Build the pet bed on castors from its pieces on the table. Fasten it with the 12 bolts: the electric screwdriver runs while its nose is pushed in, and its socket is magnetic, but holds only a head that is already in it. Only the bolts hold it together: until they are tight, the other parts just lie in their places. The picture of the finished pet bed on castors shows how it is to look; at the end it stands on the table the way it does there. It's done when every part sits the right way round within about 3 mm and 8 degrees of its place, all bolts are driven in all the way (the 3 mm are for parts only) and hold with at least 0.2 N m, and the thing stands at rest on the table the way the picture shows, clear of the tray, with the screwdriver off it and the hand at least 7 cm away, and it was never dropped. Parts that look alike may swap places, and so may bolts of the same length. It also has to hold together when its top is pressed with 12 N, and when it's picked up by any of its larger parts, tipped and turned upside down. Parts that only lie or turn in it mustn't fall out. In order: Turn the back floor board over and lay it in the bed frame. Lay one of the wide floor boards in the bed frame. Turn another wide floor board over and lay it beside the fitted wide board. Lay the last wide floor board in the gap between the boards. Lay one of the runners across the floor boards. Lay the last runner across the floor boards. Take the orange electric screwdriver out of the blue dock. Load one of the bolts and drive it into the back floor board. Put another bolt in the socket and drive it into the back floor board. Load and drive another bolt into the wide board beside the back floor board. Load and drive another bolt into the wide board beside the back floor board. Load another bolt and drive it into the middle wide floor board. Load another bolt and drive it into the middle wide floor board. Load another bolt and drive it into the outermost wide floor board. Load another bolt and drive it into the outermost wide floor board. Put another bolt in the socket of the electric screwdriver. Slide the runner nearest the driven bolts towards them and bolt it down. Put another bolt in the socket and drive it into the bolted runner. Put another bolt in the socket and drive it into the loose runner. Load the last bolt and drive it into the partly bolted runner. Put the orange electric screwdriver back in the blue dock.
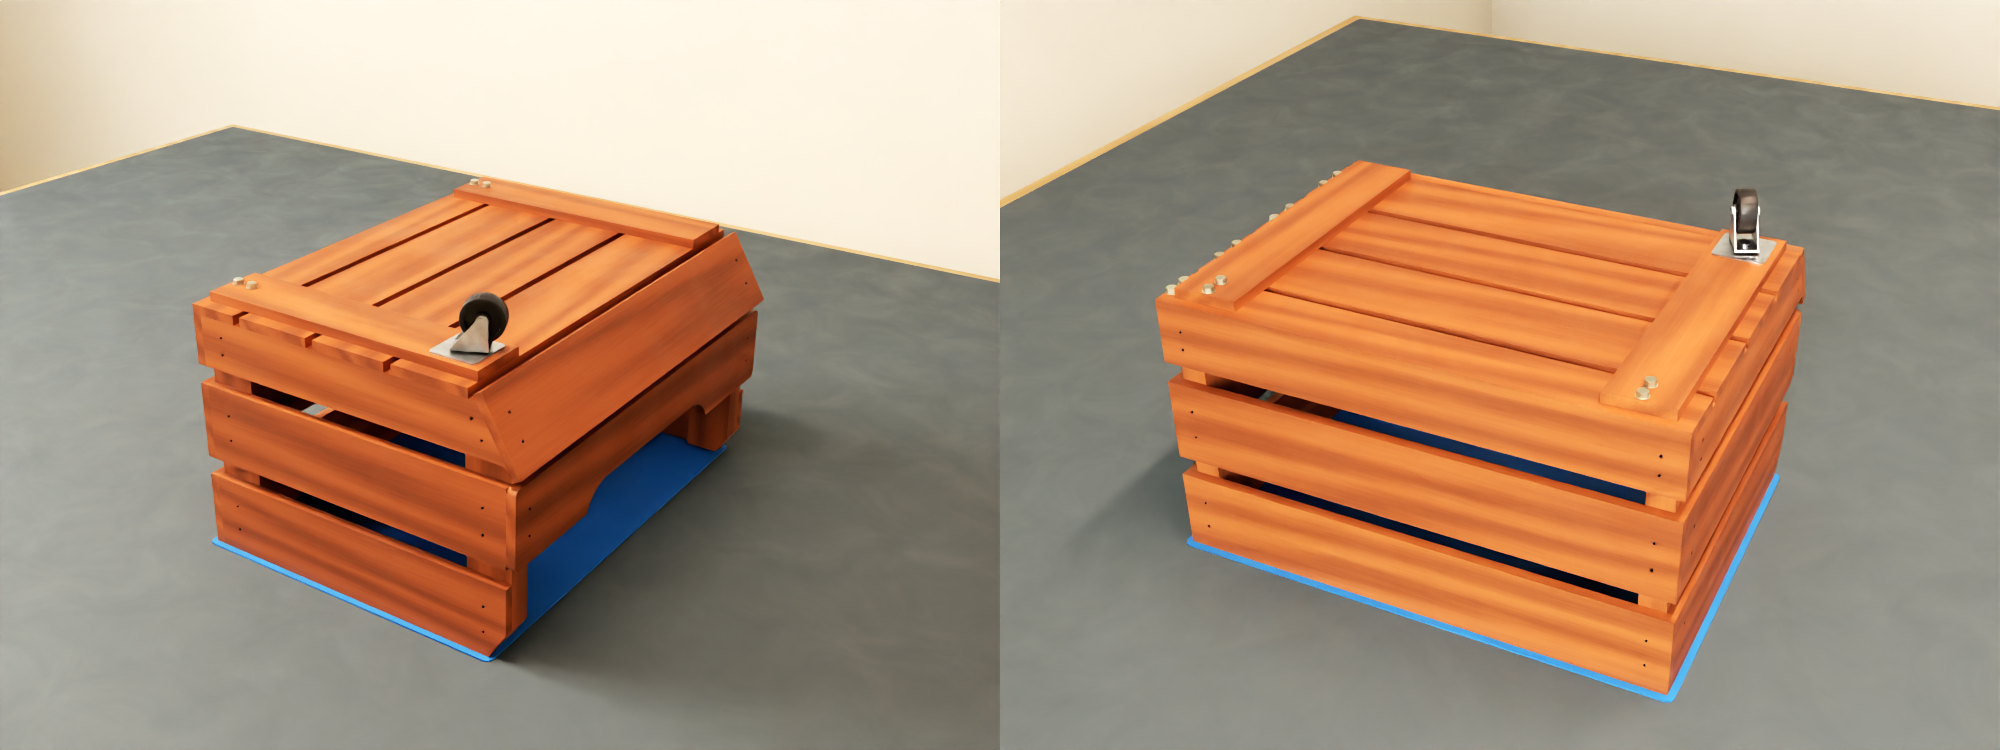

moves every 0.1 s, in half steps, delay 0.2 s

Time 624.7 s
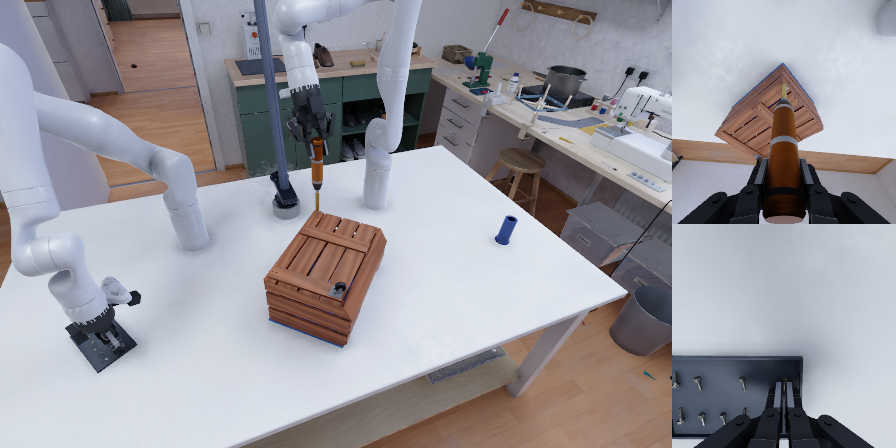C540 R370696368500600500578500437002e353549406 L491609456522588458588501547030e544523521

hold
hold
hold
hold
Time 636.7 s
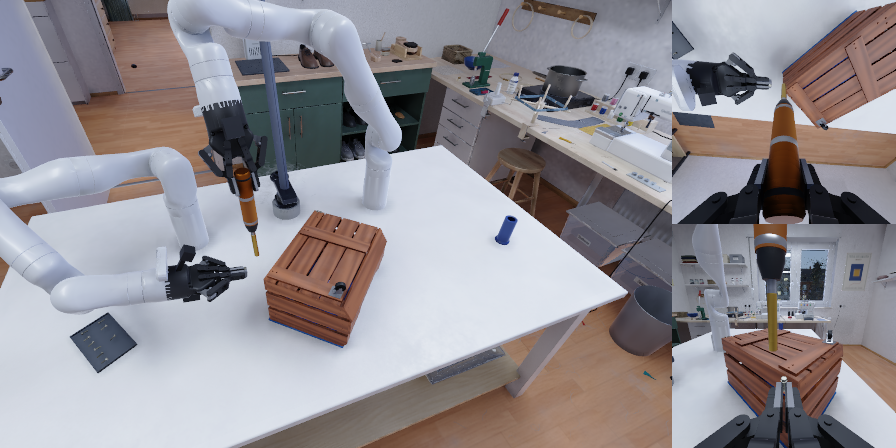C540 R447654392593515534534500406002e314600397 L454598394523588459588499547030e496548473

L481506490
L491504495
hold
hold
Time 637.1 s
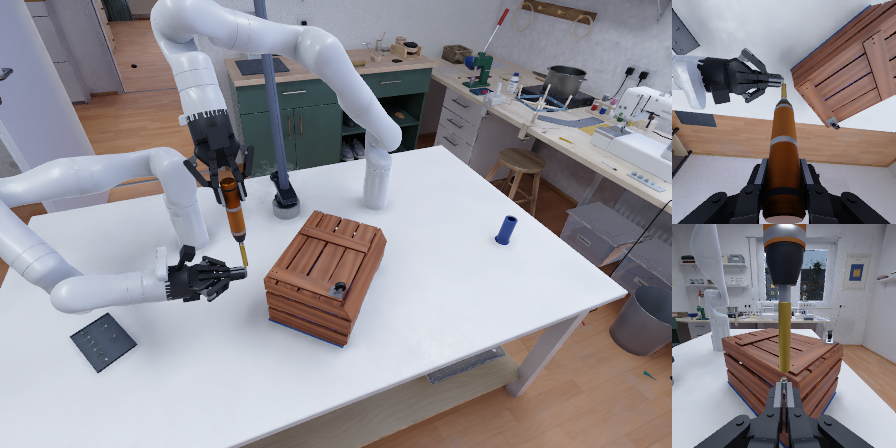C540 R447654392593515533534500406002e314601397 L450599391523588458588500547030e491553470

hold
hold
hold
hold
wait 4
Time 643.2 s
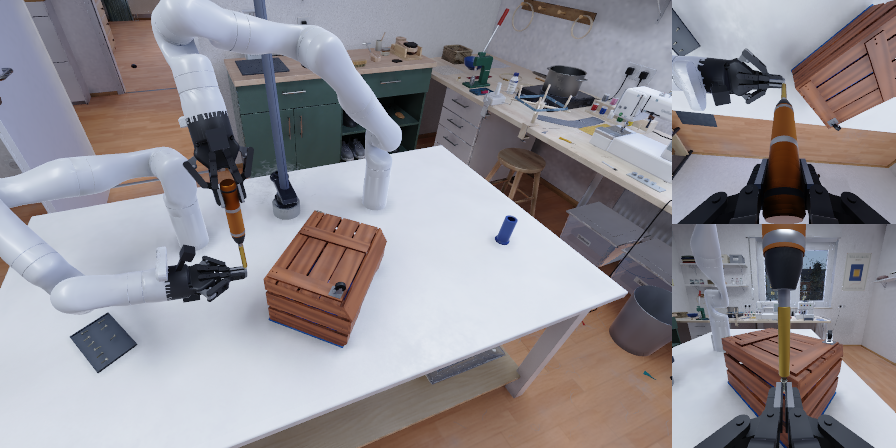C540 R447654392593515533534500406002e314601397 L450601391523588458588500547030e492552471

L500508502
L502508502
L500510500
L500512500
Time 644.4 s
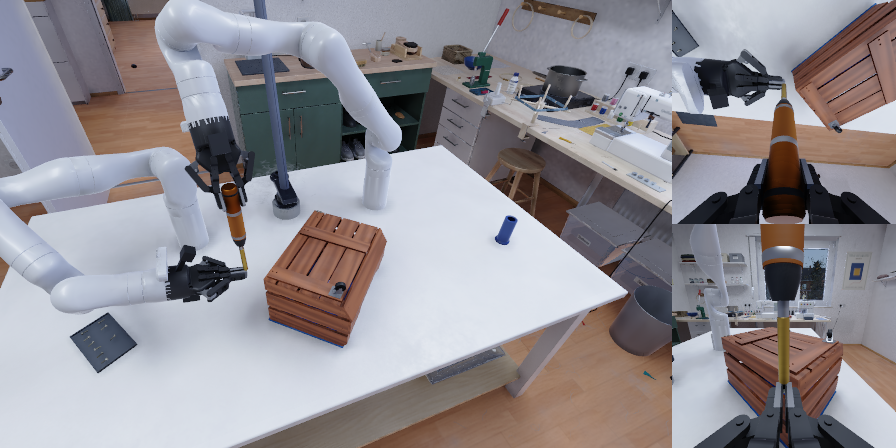C540 R447655392593515533534500406002e314600397 L450603392523588457588500547030e493551472

hold
hold
hold
L500500500
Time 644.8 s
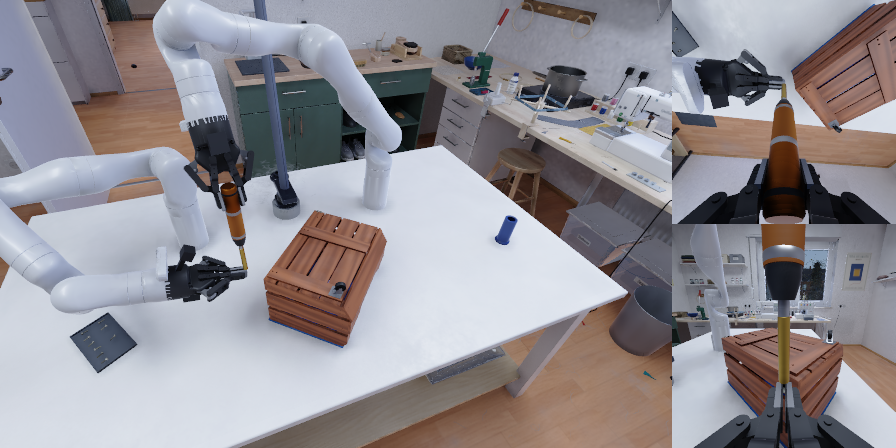C540 R447654392593515533534500406002e314600397 L450602391523588458588500547030e492552471

hold
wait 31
R500500500500500500514
R500500500500500500506
hold
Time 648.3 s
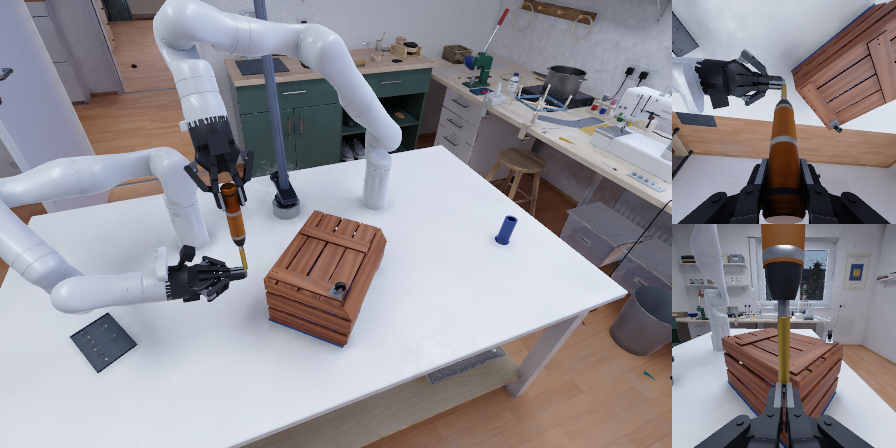C540 R447654392593515533534500406002e314601397 L450602391523588458588500547030e492551471

hold
hold
hold
hold
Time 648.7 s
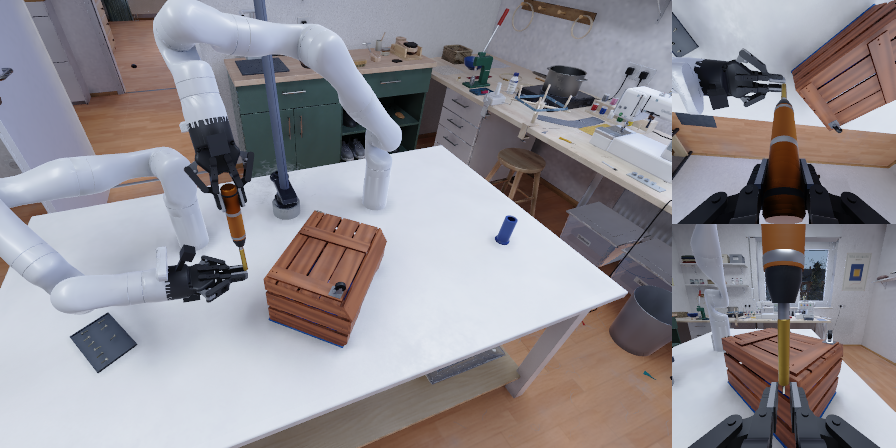C540 R447654392593515533534500406012e314600397 L450603391523588458588500547030e492551471

hold
hold
hold
hold
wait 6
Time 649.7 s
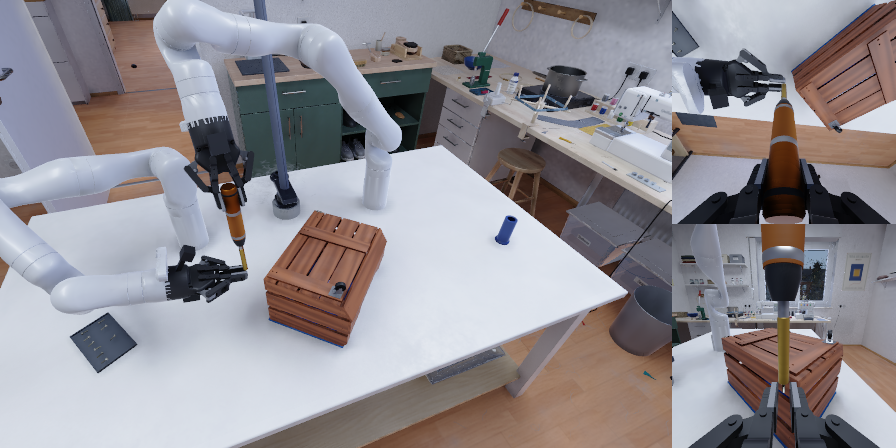C540 R447654392593515533534500406012e314601397 L450602391523588458588500547030e492551471

hold
hold
hold
hold
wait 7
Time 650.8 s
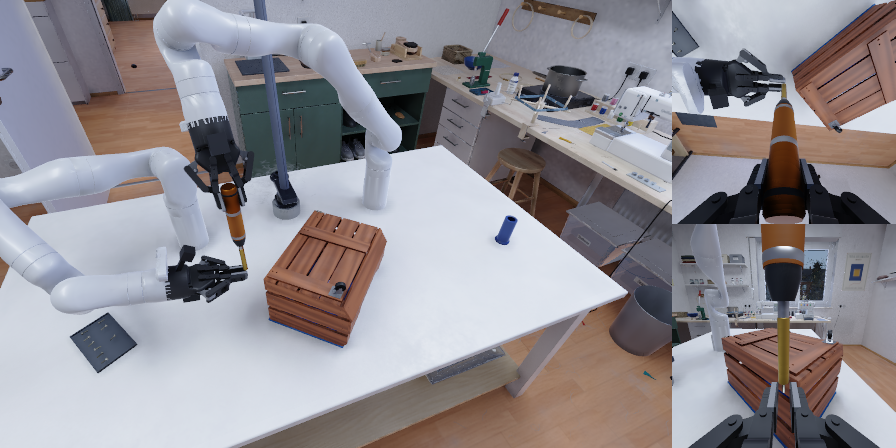C540 R447654392593515533534500406012e314601397 L450602391523588458588500547030e492551471

hold
hold
hold
hold
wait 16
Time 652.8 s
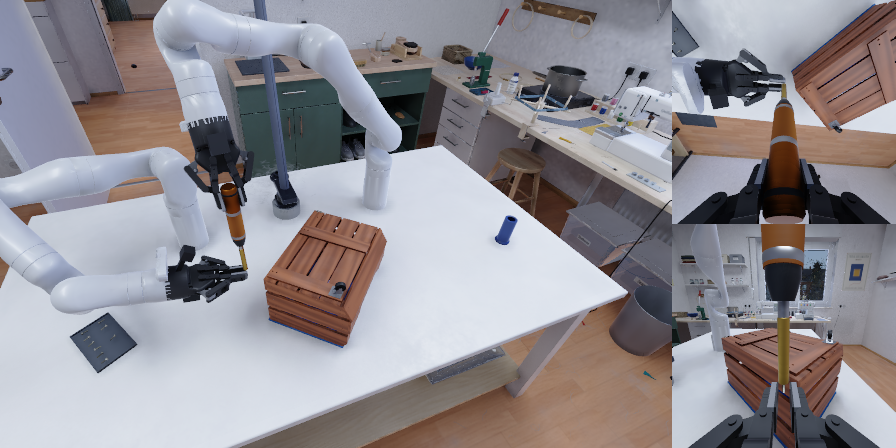C540 R447654392593515533534500406012e314601397 L450602391523588458588500547030e492551471

hold
hold
hold
hold
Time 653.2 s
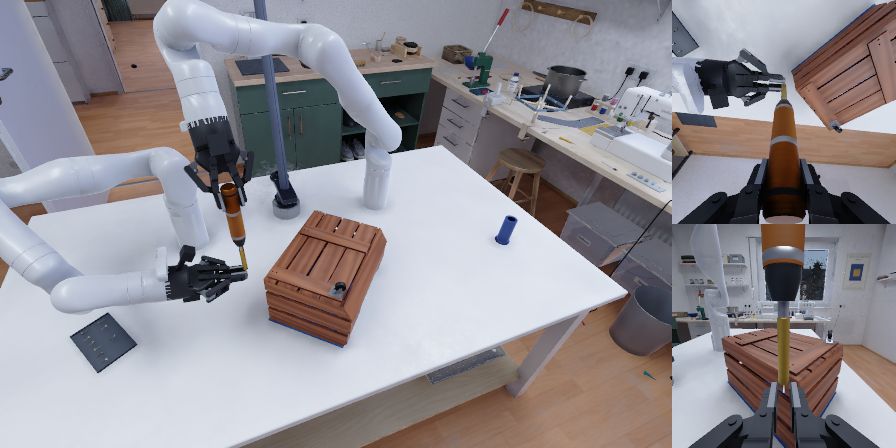C540 R447654392593515533534500406012e314601397 L450602391523588458588500547030e492551471

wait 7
R498498498
R494498497
R477500493498500502500 L500496500
R458504489495500507500 L502496504
R438514484486498516500 L512494515
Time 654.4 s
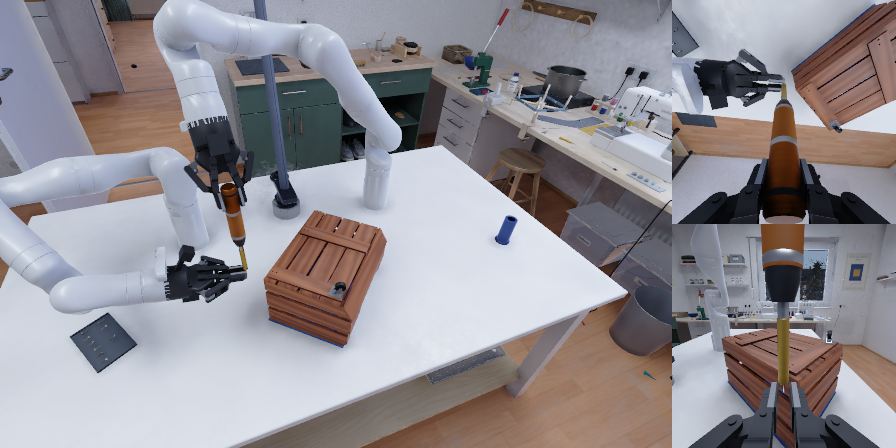C540 R446654391593515534534500406012e313599398 L450602391523588458588500547030e492551471

R425526483477496525497 L524492527
R419532480470494532500 L536488544
R417534478468492534500 L546492559
R412536477466490538500 L553494572
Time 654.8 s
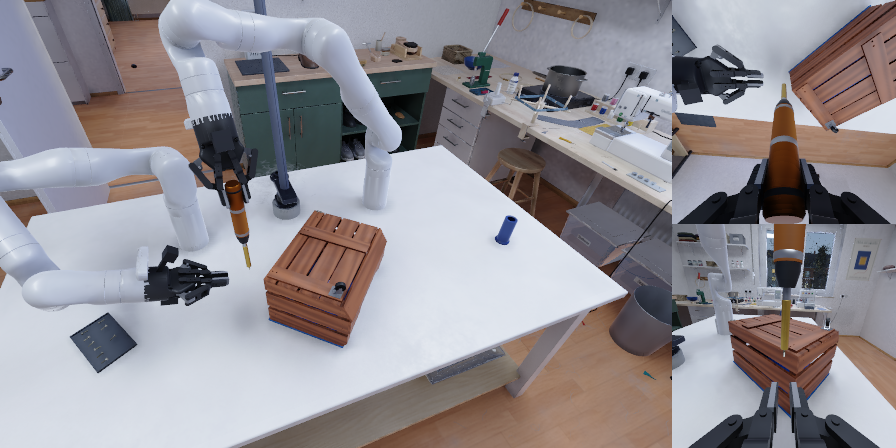C540 R434657388590528532535494407012e312590404 L452602394523588458588500547030e496547474

R410538473467488540500 L562498579
R407538469467486542500e546416531 L567498584
R402540472465484545500 L569500584
R398544476465480547500 L571498584
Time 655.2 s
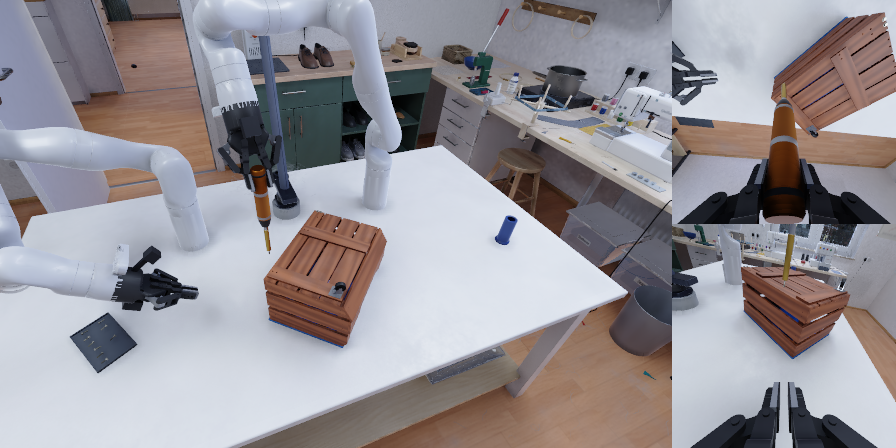C540 R413666382574562526546482413008e319568415 L466601411522587457589500546030e515532491

R393548485468480548500 L575498583
R392548491470480550500 L577494583
R392546493472478550500 L573494582
R396542489474476550500 L568496580
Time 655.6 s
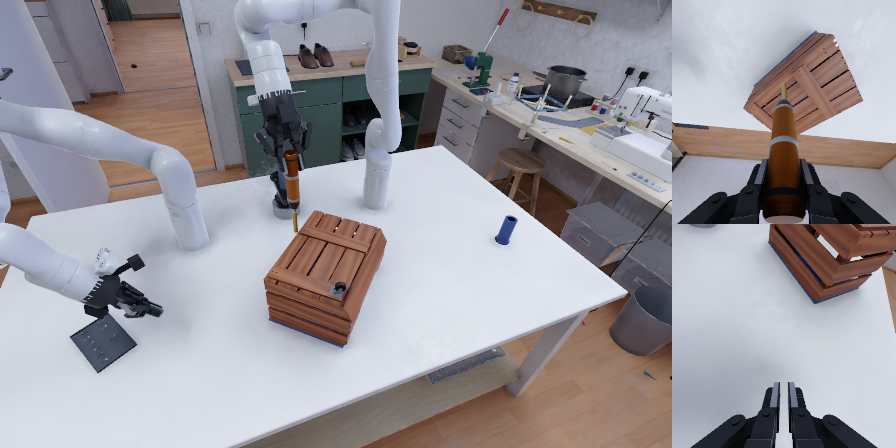C540 R394674379550584518561480424008e326557419 L479601426522588457589500546030e527526503

R402542486476476549500 L562498579
R415538482479480543500 L551500572
R440534485486486530500 L537508552
R465526490492492519500 L524514529
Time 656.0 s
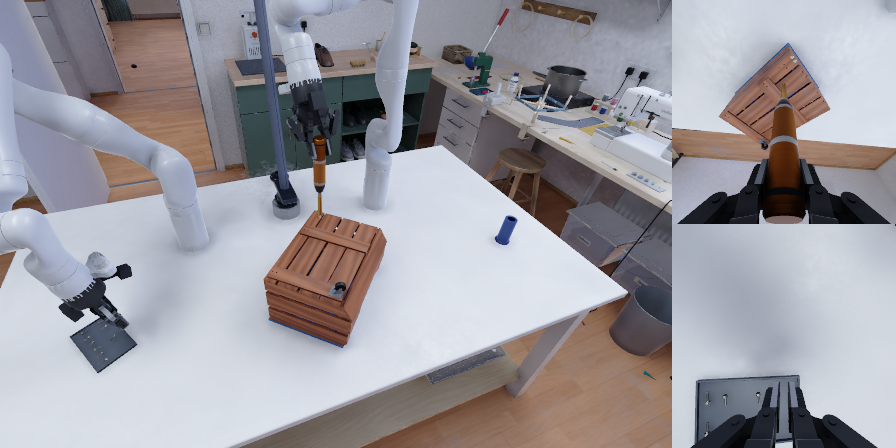C540 R369685376512599504579493439008e340546420 L496601446522588457589500546030e545523523

R486518498497496510500 L512512513
R498508500 L504506503
hold
hold
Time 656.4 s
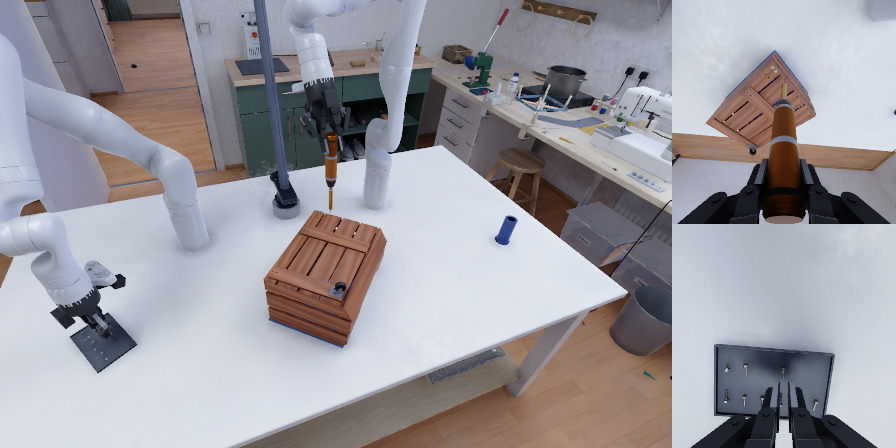C540 R362690374501600500583499444008e344546417 L500604451522588458588500547030e548523526

hold
hold
hold
hold
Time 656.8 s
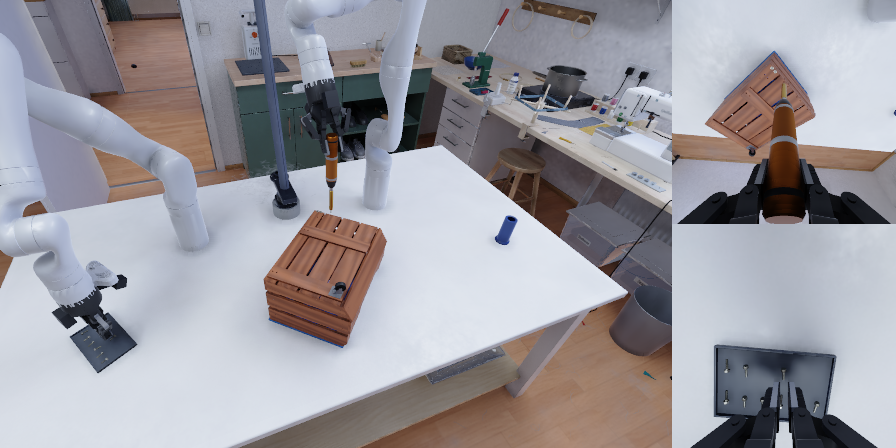C540 R362690375500600500583500444008e344546417 L501604451523588458588500547030e548523526

hold
hold
hold
hold
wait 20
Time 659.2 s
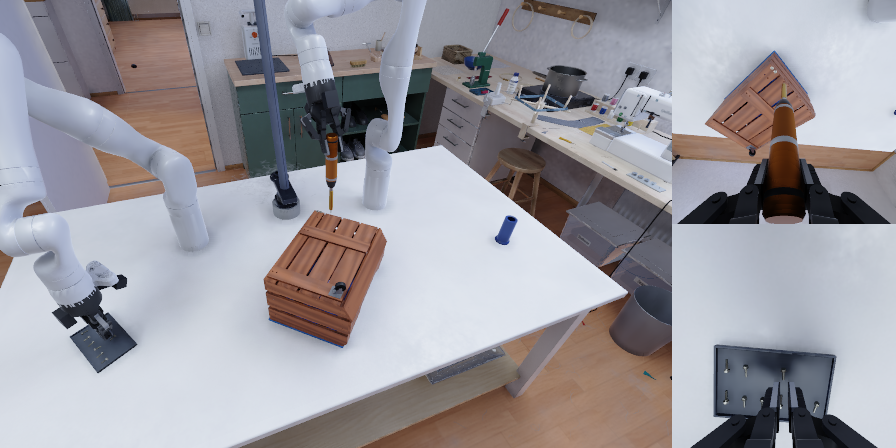C540 R362690375500600500583500444008e344546417 L500604451523588458588500547030e548523526

hold
hold
hold
hold
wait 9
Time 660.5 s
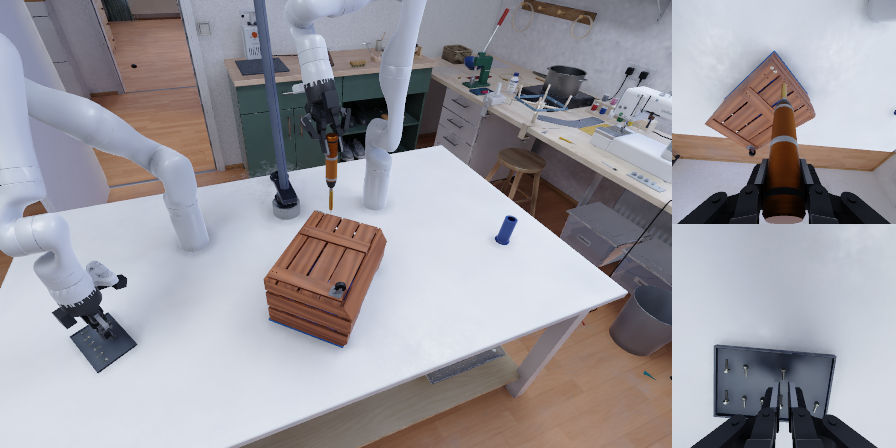C540 R362690375500600500583500444008e344546417 L500604451523588458588500547030e548523526

hold
hold
hold
hold
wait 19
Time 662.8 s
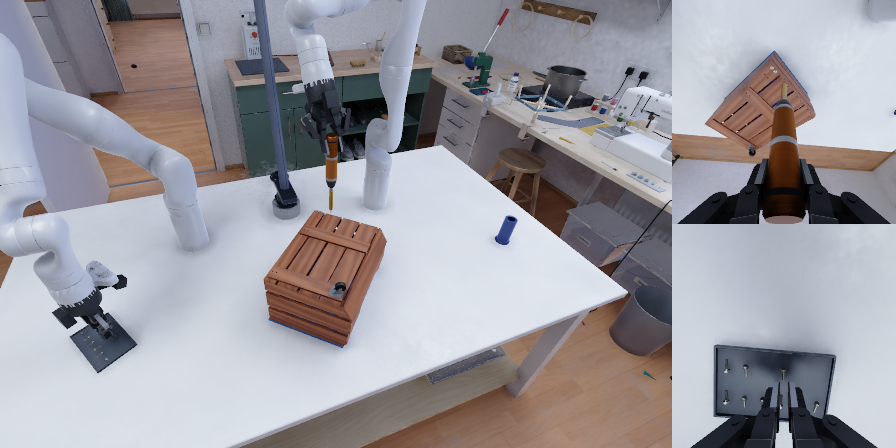C540 R362690375500600500583500444008e344546417 L500604451523588458588500547030e548523526

hold
hold
hold
hold
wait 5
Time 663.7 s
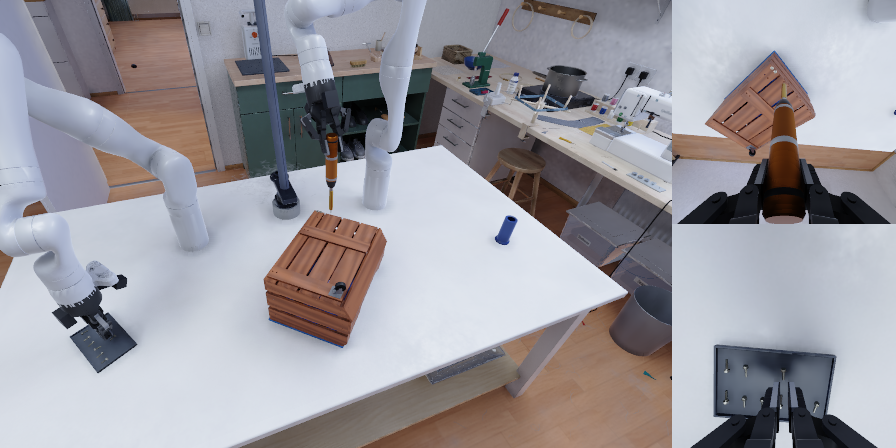C540 R362690375500600500583500444008e344546417 L500604451523588458588500547030e548523526

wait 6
R500502500
R500506498500498500500 L498500500
R498514498500494500500 L498504500
R498518498500492500500 L500506500
R498520500500494500500 L502506500
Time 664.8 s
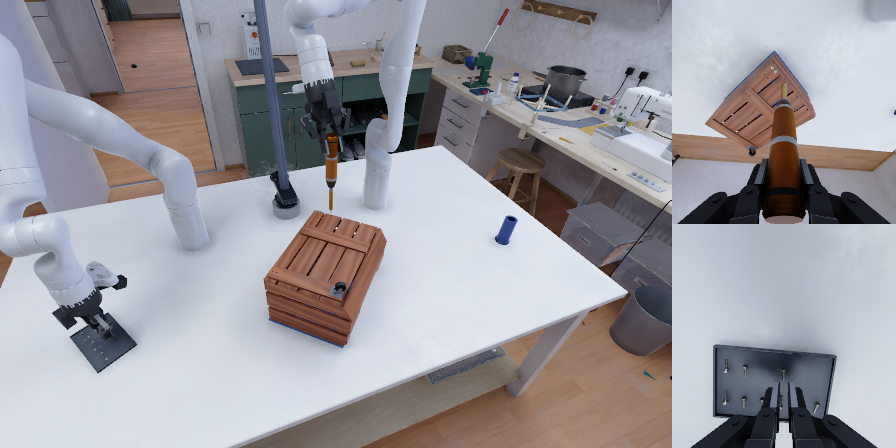C540 R362691374501600500583500444008e344546417 L500604451522588458588500547030e548523526

R500516500500496500500 L502506500
R500510502 L500506500
R500504502
R500504504 L498502502
